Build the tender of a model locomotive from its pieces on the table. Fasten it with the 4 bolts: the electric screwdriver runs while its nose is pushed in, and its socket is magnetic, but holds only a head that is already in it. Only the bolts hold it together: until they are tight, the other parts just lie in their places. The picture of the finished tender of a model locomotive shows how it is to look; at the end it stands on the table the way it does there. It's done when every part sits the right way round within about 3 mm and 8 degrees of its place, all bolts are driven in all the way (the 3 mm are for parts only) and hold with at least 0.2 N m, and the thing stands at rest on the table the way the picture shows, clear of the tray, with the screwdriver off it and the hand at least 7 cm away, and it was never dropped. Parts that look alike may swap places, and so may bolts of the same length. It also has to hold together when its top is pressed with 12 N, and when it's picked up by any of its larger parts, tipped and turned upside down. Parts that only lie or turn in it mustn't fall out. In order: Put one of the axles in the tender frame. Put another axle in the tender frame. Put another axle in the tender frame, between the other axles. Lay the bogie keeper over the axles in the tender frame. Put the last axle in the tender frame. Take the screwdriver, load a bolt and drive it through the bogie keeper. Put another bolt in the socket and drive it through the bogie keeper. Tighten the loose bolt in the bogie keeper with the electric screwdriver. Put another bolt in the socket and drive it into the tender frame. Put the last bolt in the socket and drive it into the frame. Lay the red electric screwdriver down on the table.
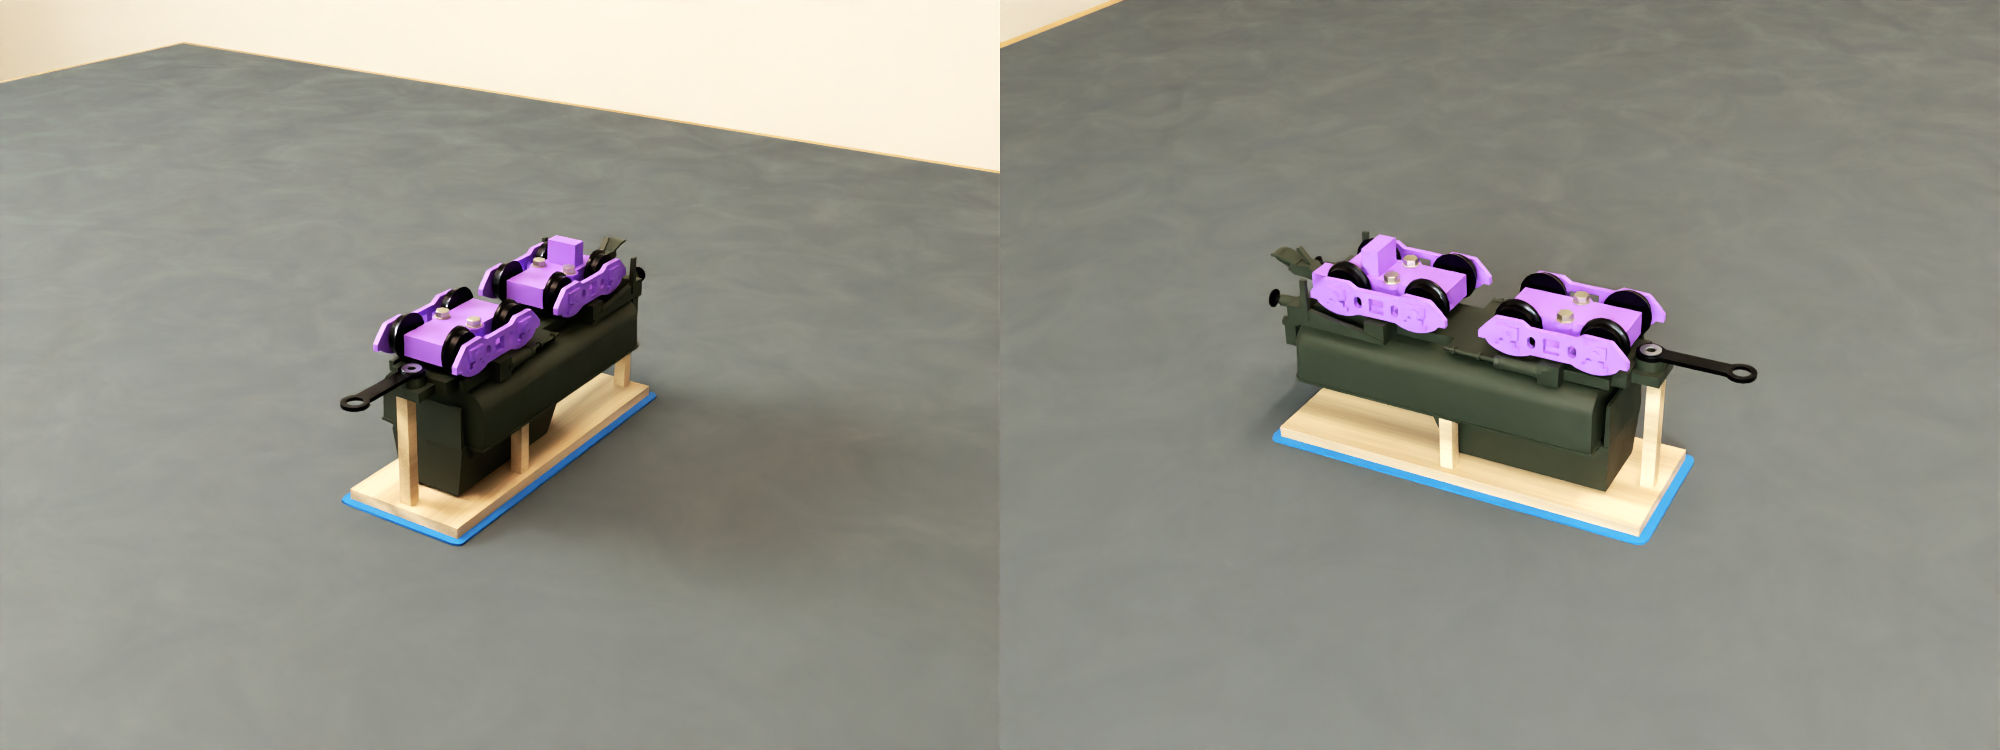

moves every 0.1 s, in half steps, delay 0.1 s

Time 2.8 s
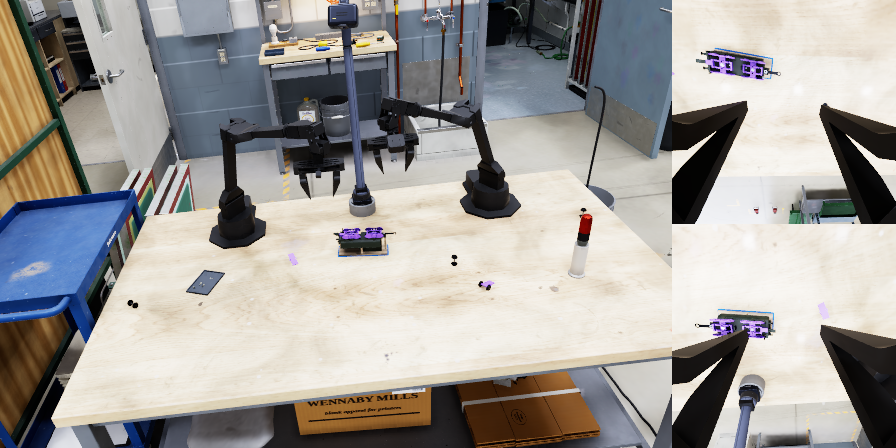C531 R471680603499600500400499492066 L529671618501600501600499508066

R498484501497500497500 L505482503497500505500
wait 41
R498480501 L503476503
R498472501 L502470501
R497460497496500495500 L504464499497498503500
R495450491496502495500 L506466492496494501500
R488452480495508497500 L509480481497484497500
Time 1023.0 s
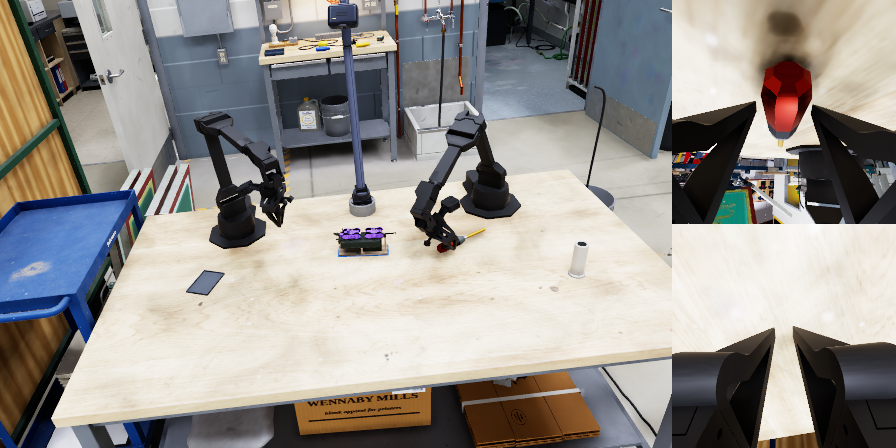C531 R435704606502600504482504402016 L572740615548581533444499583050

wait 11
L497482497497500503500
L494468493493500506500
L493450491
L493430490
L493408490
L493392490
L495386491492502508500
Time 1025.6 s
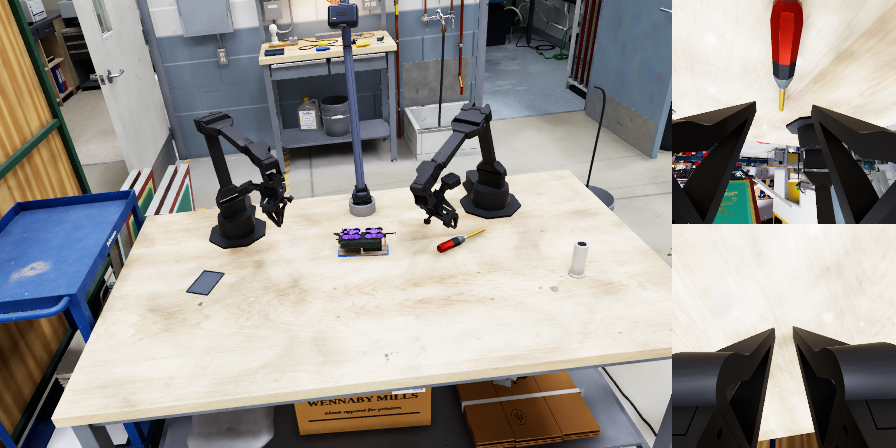C531 R435704606502600504482504402016 L572719615548581534445498583050

hold
hold
hold
hold
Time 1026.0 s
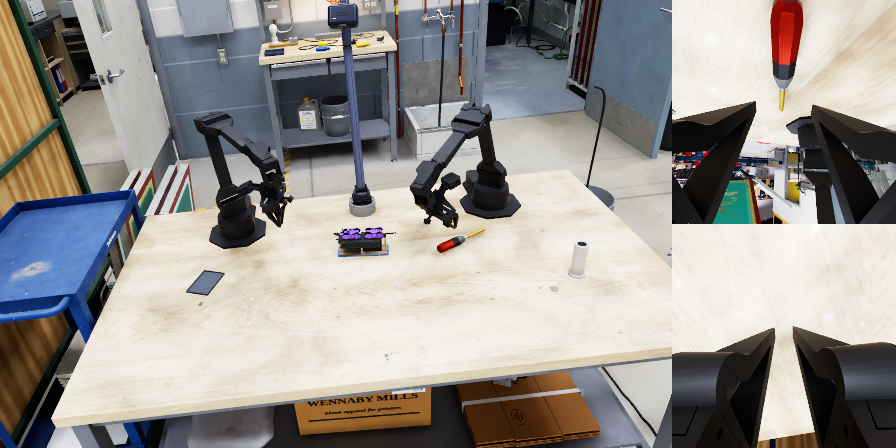C531 R435704606502600504482504402016 L572719615548581534445498583050

hold
hold
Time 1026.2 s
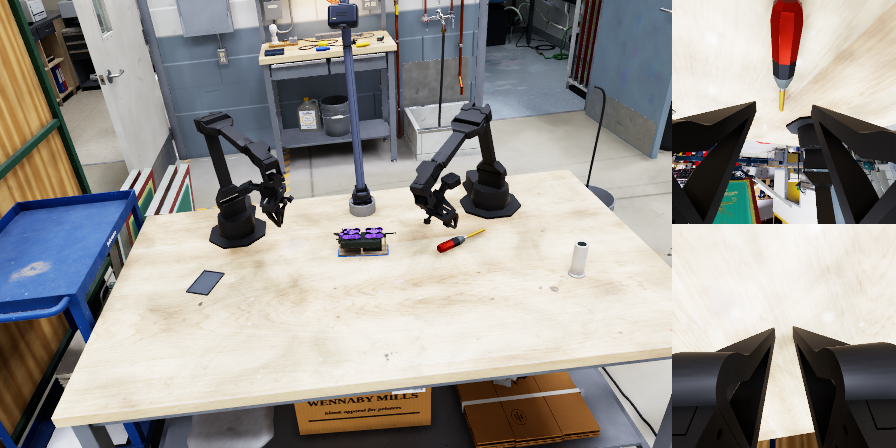C531 R435704606502600504482504402016 L572719615548581534445498583050

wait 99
L499482496497500503500
done
